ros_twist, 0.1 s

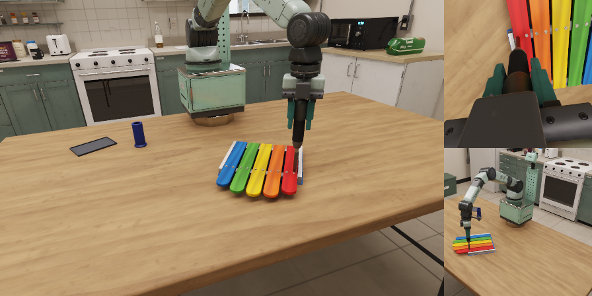R 606 57 178, -1 0 -100, -57 -82 1, 34. Camera 1168 -337 431, -86 28 -43, 32 95 -4

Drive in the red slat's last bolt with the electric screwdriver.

twist: {linear: {x: 0.004, y: 0.010, z: -0.007}, angular: {x: 0.00, y: 0.00, z: 0.00}}
gripper: {position: 0.024}
